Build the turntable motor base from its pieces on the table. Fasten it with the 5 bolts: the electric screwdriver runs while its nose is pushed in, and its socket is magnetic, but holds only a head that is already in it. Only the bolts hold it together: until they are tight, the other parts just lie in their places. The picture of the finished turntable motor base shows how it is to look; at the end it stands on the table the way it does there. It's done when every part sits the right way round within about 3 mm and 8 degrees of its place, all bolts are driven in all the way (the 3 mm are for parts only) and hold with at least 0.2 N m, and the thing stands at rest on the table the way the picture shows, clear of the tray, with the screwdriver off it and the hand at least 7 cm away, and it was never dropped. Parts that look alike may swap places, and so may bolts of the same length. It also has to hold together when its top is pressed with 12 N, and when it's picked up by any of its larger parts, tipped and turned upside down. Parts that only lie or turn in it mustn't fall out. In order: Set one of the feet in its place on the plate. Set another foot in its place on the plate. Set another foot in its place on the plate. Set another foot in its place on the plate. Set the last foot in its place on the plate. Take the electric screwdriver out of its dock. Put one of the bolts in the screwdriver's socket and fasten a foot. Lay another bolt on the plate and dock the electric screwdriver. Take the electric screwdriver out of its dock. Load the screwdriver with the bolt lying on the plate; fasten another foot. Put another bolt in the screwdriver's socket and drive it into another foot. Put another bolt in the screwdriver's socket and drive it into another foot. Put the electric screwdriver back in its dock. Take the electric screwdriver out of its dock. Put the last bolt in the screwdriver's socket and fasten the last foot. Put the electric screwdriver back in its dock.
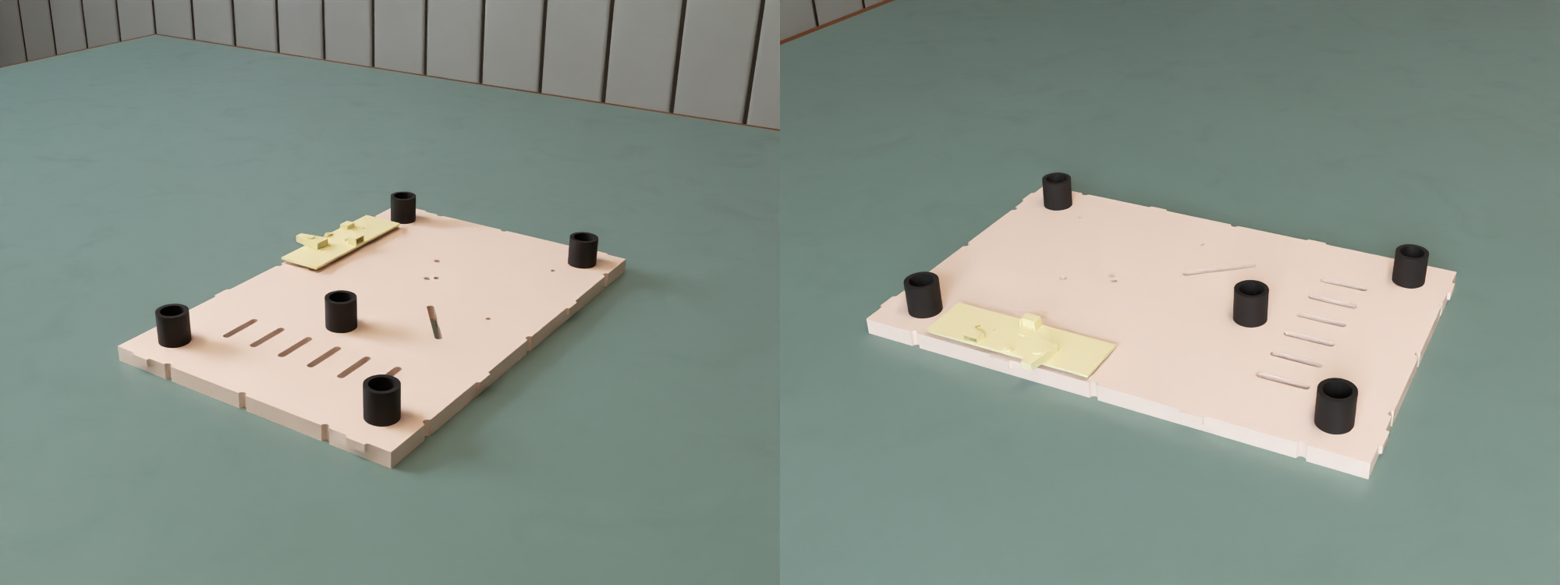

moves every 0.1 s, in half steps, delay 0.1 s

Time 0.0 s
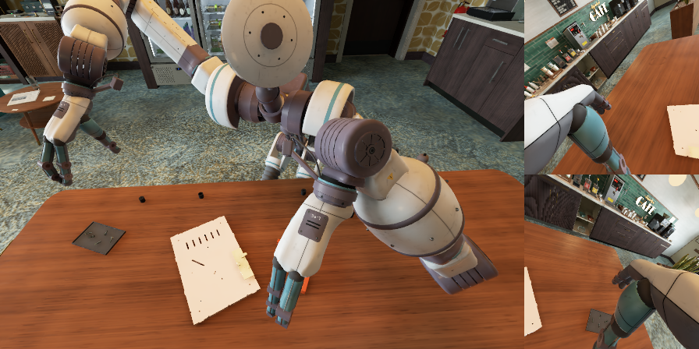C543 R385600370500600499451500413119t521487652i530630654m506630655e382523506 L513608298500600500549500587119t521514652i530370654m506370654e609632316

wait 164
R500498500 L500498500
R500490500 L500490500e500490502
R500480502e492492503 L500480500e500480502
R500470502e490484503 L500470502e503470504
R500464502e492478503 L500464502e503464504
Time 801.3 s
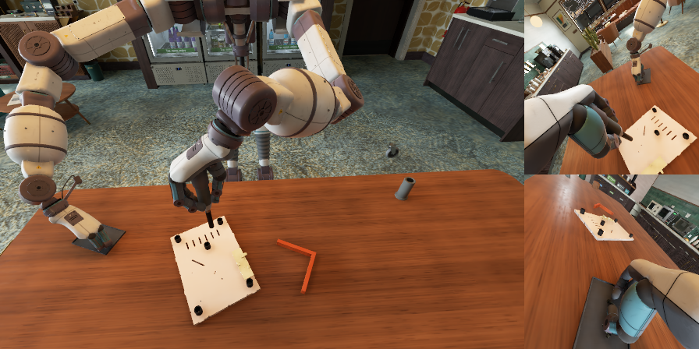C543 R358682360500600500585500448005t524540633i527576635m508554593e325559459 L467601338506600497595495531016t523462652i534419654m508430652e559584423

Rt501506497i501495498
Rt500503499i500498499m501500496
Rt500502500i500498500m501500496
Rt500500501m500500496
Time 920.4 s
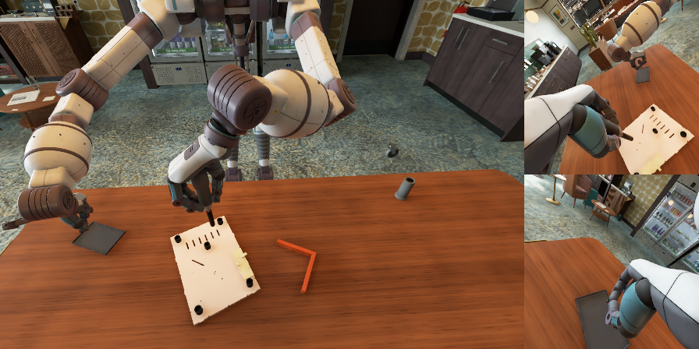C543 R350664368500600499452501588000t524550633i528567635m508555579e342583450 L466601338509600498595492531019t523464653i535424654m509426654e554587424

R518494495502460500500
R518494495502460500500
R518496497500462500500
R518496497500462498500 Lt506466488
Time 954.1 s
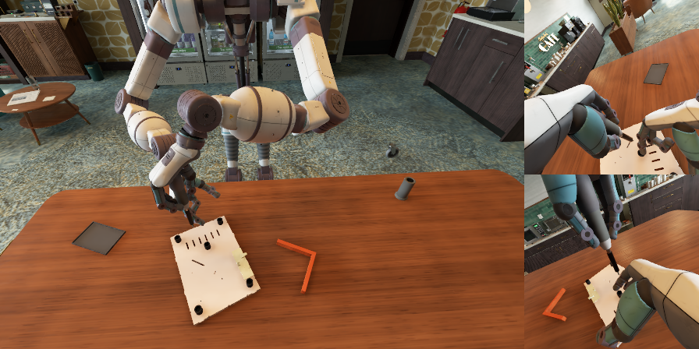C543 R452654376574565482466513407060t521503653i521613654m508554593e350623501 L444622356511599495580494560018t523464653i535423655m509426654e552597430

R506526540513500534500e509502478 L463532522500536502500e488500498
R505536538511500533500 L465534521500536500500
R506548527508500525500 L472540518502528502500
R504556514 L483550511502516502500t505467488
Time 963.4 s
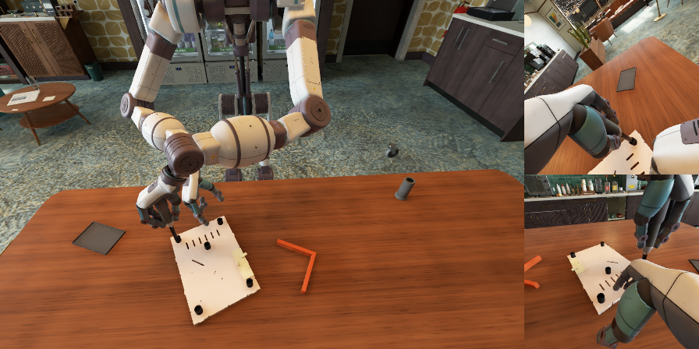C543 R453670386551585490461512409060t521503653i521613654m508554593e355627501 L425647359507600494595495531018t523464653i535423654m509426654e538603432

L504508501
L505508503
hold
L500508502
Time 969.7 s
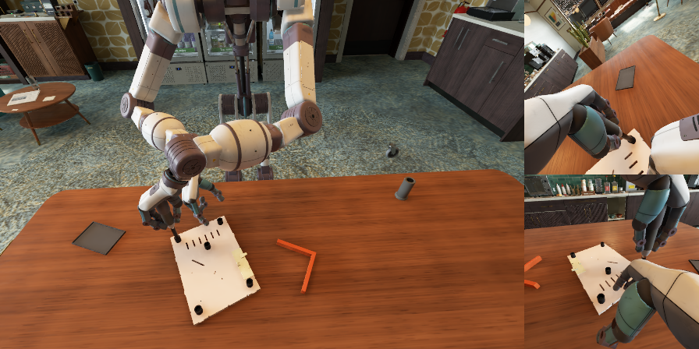C543 R453670386551585490461512409060t521503653i521613654m508554593e355626501 L425650359507600494595495530019t522464653i535424654m510426654e534610437

hold
L500510500
hold
hold
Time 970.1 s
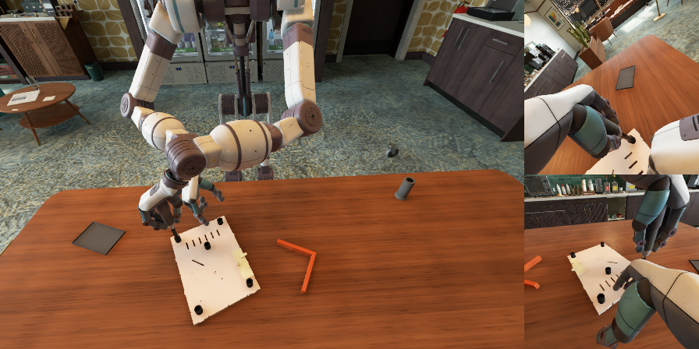C543 R453670386551585490461512409060t521503653i521613654m508554593e355626501 L425650359507600494595495531019t522464653i535424654m510426654e534610437

L502508500
hold
hold
hold
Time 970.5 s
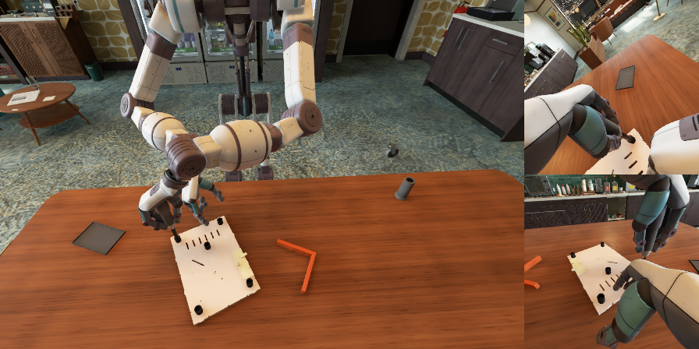C543 R453670386551585490461512409060t521503653i521613654m508554593e355627501 L425650359507600494595495531019t522464653i535424654m510426654e534610437

hold
Le488514512
hold
L500512502
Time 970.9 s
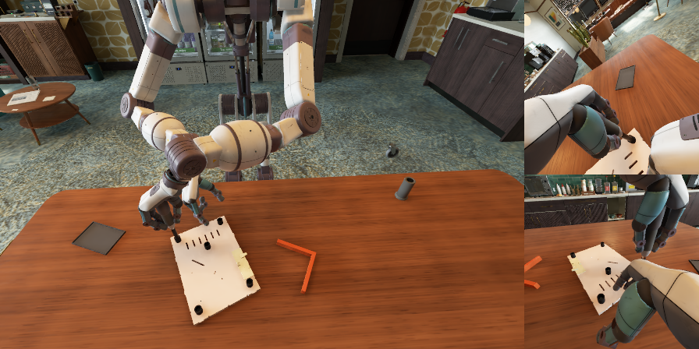C543 R453670386551585490461512409060t521503653i521613654m508554593e355627501 L425650359507600494595495531019t522464653i535424654m510426654e532612439

L502514500
L502516500
L502516500
L502516500
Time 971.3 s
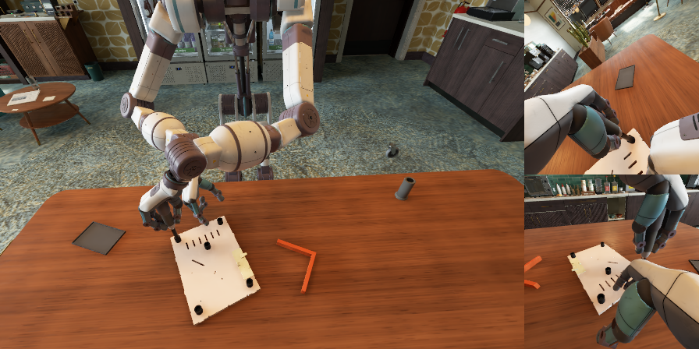C543 R453670386551585489461512409060t521503653i521613654m508554593e355626500 L425651359507600494595495531018t522464653i535424654m510426654e532612439

L502516500
L502518500
L502518500m499508497
L502518500
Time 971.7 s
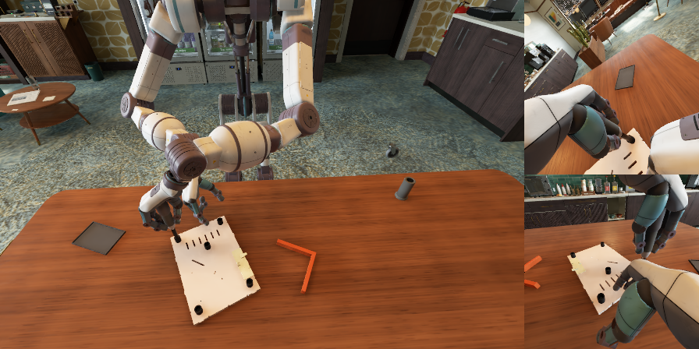C543 R453670386551585489461512409060t521503653i521613654m508554593e355626501 L425651359507600494595495531018t522464653i535424654m510426654e532612439

L502518500
Lt507466487
L502518500m500509496
hold
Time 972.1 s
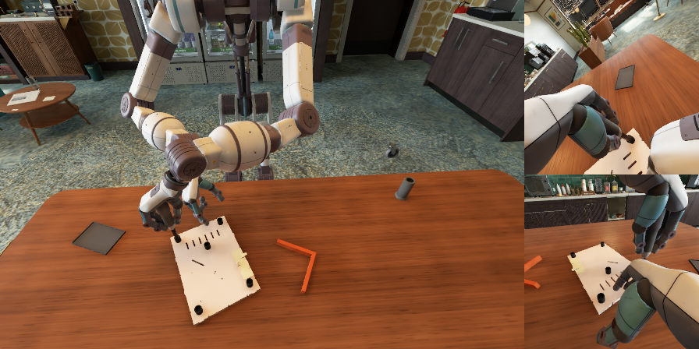C543 R453670386551585490461512409060t521503653i521613654m508554593e355626501 L425652359507600494595495531018t522464653i535424654m509426654e532612439

L502518500
Lm499508497
hold
L502518500
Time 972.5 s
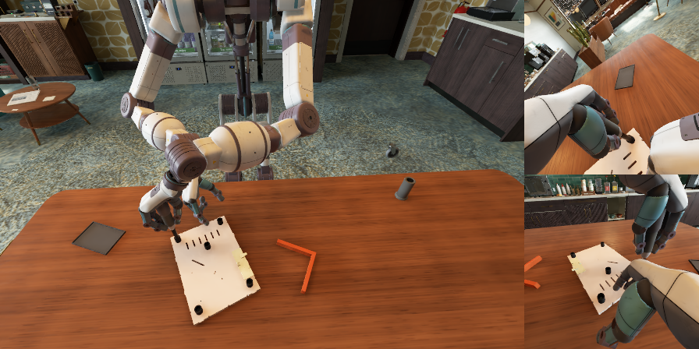C543 R453670386551585490461512409060t521503653i521613654m508554593e355626501 L425652359507600494595495531018t524464653i535423654m509427654e532612439

Lt500467488m500505498
Lt492468489m501501500
hold
Lt495467488m500504498
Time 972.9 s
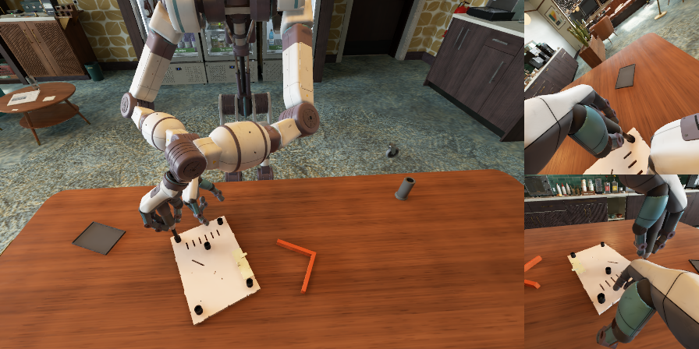C543 R453670386551585490461512409060t521503653i521613654m508554593e355626501 L425652359508599494595495531018t529464653i535423655m509428653e532612439

Lm500506497
Lm500508497
Le490518516
L502518500
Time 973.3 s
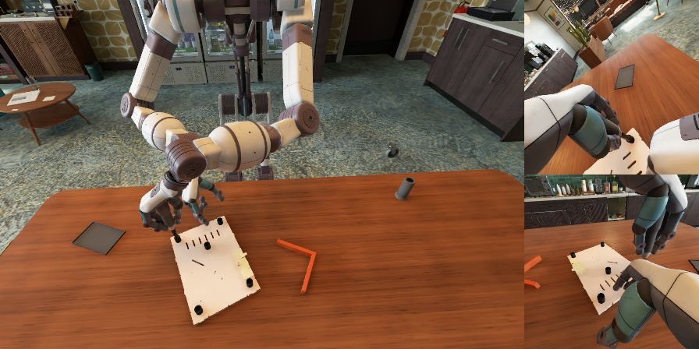C543 R453670386551585489461512409060t521503653i521613654m508554593e355627501 L425652359508600494595494531018t523464653i536424654m509426653e532612439

hold
Lt503465487i495518494m499514494
hold
hold
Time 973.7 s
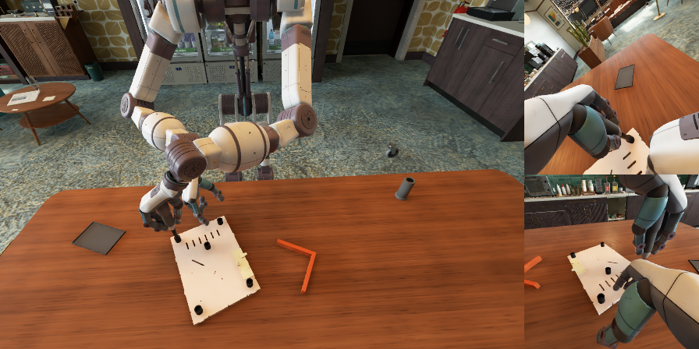C543 R453670386551585489461512409060t521503653i521613654m508554593e355627500 L425652359508600494595495531018t523464653i535423655m509426653e530614440

Li496519493
Lm499513494
Lt502466487
hold
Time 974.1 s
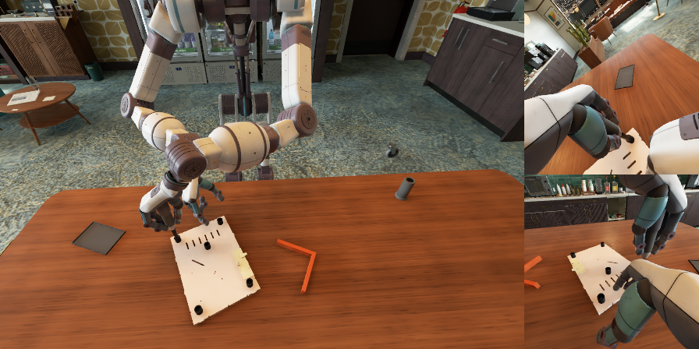C543 R453670386551585489461512409060t521503653i521613654m508554593e355627500 L425652359508600494595495531018t523464653i535424655m508427653e530614440

hold
hold
hold
hold
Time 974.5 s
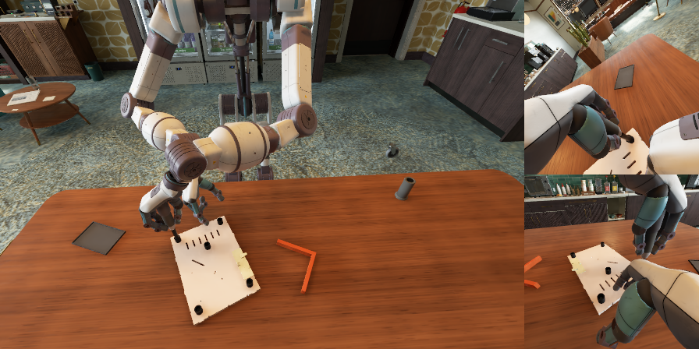C543 R453670386551585489461512409060t521503653i521613654m508554593e355627500 L425652359508600494595495530018t523464653i535424655m508427653e530614440

hold
hold
hold
Lt501466487
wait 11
Lm500512495
hold
hold
hold
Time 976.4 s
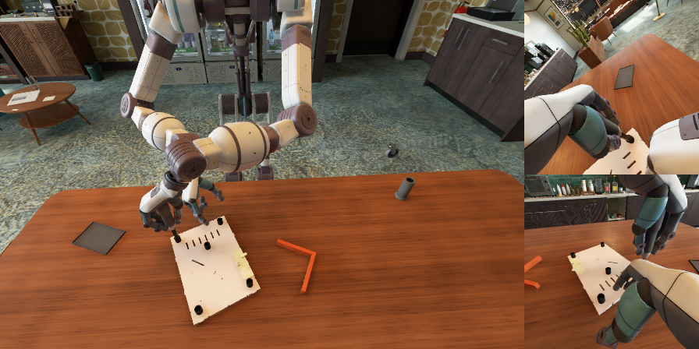C543 R453670386551585489461512409060t521503653i521613654m508554593e355627500 L425652359508600494595495531018t523464653i535424655m508427653e530614440

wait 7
Lt501466487
hold
hold
hold
hold
Li496519493
hold
hold
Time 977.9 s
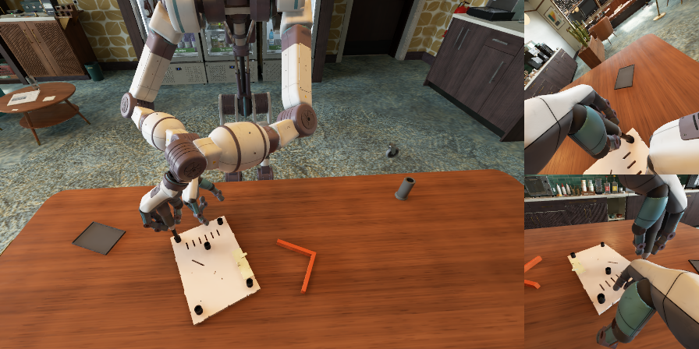C543 R453670386551585489461512409060t521503653i521613654m508554593e355627500 L425652359508600494595495531018t523464653i536424655m508427653e530614440

hold
hold
hold
hold
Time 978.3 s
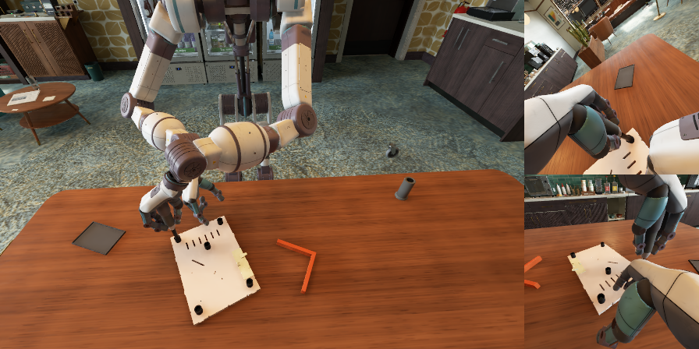C543 R453670386551585489461512409060t521503653i521613654m508554593e355627500 L425652359508600494595495531018t523464653i536424655m509427653e530614440

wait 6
Li495519492
hold
hold
hold
L502520498
hold
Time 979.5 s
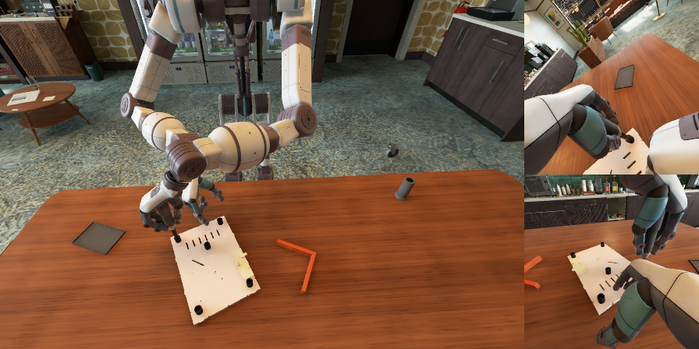C543 R453670386551585489461512409060t521503653i521613654m508554593e355627500 L425652359507600494595495531018t523464653i535424654m508427653e530614440

hold
Lt503465487i496518494m499513494
hold
hold
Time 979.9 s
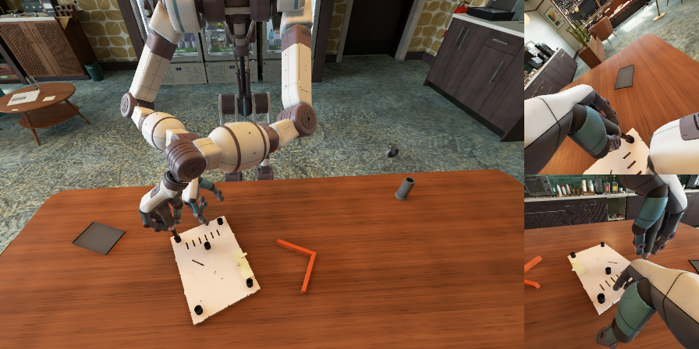C543 R453670386551585489461512409060t521503653i521613654m508554593e355627500 L425652359508600495595494531018t523464653i535424654m508427653e530614440

R500504498 L502516498
R500510498 L502512498
R500516498 L502506498
R498518498 L502502498
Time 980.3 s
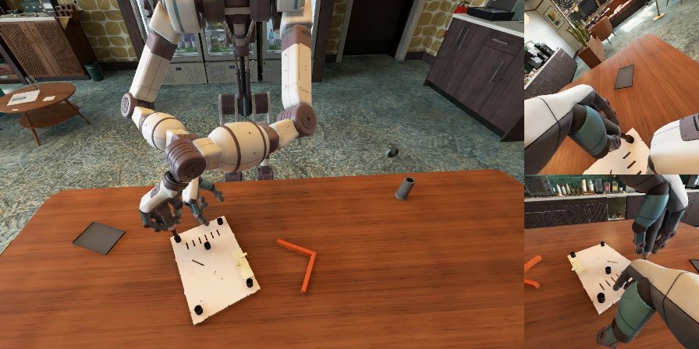C543 R453671386551585489461512409060t521503653i521613654m508554593e355627501 L425652359508600495595494530018t523464653i535424655m508427653e530614440

R498516498 L502500498
R500514500 L502502500
R502510500 L502502498
R502510502 L502504498
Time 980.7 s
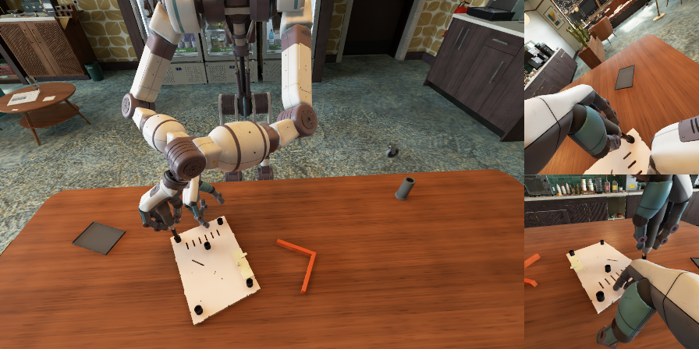C543 R452673386551585489461512409060t521503653i521613654m508554593e356627501 L425651359508600495595494530018t523464653i535424655m508427653e530613440

L502502498
R500510502 L500494498
R500510500 L500484498
L500470498t502466487
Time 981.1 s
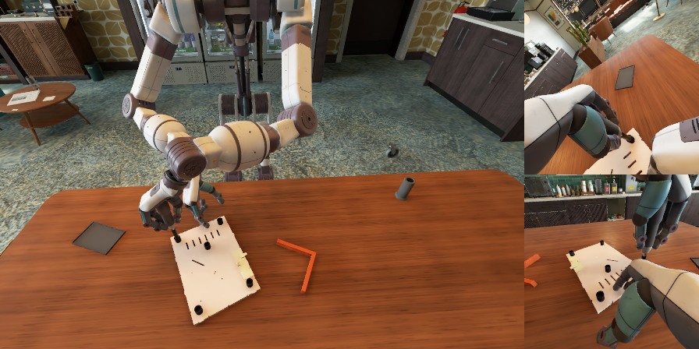C543 R452674386551585488461511409060t521503653i522613654m508554593e356628502 L425651359508600495595494531018t523463653i535423655m508427653e531613440

Ri499501500 L500458498
L500454498
R502500502 L498460500
R500486502i499502500 L498472500
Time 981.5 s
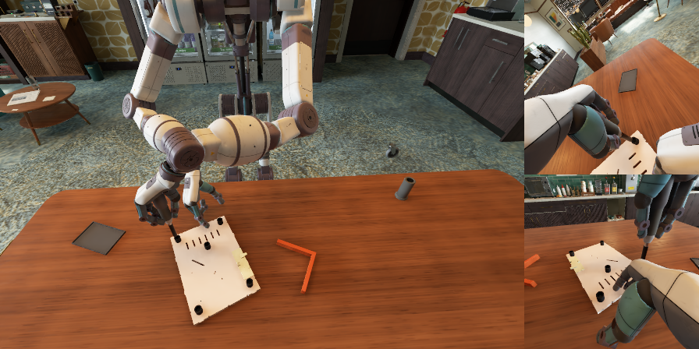C543 R453673386551585488461511409060t521503653i521613655m508554593e356628502 L426641359507600494595495531018t523463653i535423655m508427653e531611437

R498460500 L508482503
R492430501502498502500e476478477 L523486507500496500500
R474428504501492508500i501499500 L548492513500490500500
R446444506501486518500 L572496520502484500500
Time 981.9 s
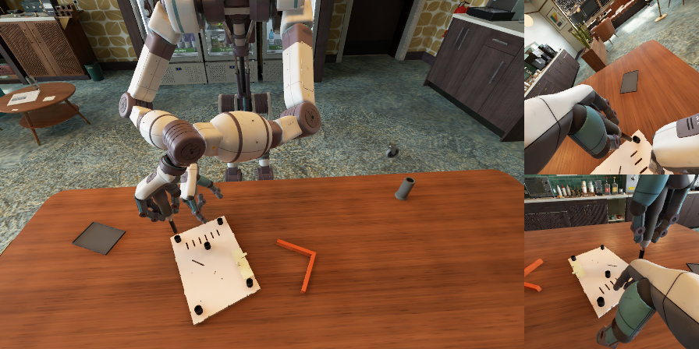C543 R450662386550586490463511408061t521503653i521614654m508554593e352624498 L430638360508600494594495533018t523463653i535423655m508427653e535612438

R420466506500480526500 L590492523502480500500
R410478505500478528500e421422485 L598490524500480500500
R406486504500476530500 L601488526500478500500
R406488506500476530500 L603490525502478500500
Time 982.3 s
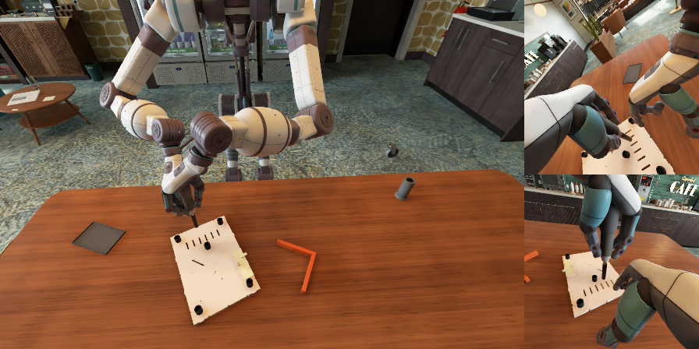C543 R433657387533594496475504403060t521503653i522613654m508554593e337609496 L449636364508600495588495546018t523463653i535423655m508427653e551616446

R405488502500476528500 L601490528502478500500
R405488498500476526500 L601488526502478500500
R406488490500476526500 L601490526502478498500
R406490481500476524500e451418495 L601490526502478498500
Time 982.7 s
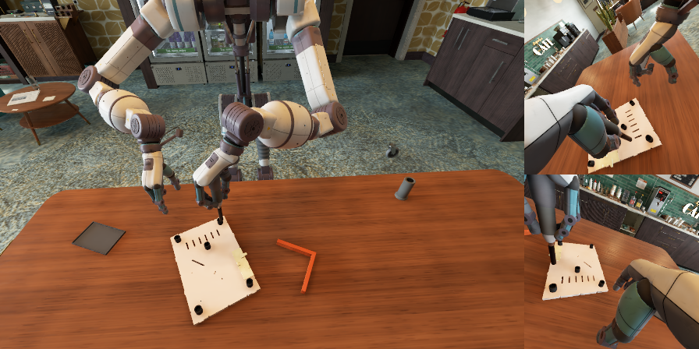C543 R415655387517599499489501401060t521503653i522613654m508554593e327597496 L467634369508600496581496558018t523463653i535423655m507427653e562619452

R407490469499474518500 L601492526502478500500
R409488455498474514500 L601490526502478500500
R414490448499474510500 L603492527502478498500i495519493
R420488439499476508500 L603492527500480498500
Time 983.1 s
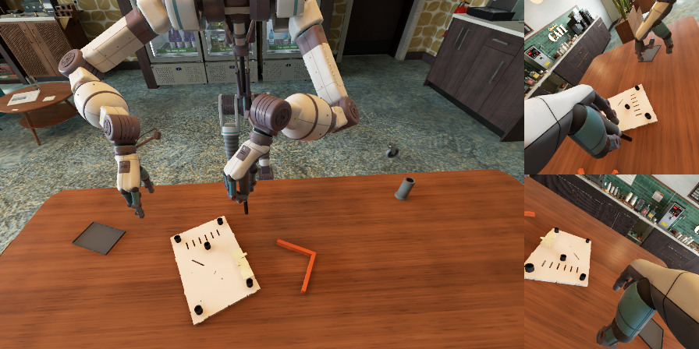C543 R396653381504600500507499400060t521503653i522613654m508554593e318582495 L487633374509600498571495570018t523463653i535423655m507427653e577619463

R423488432499476504500 L603490525500480500500
R427492430500478502500 L603490525502478500500
R429492426500478500500 L603488525502478500500
R433490427500478500500 L602488523502478498500
